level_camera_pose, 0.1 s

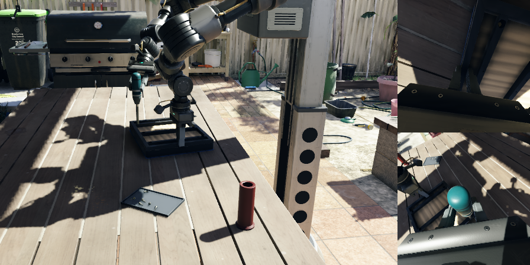R -239 352 1476, -15 63 -76, -98 0 20, 36. L -57 498 1273, 0 100 0, -35 0 94, 13. Base. Camera 543, 1 34 94, 100 -2 0
R440588619485563424402500520036 L486625568500600500465500594013 B500500500

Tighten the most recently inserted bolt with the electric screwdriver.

R440586619483563424402499521000 L486624568500600500465500594000
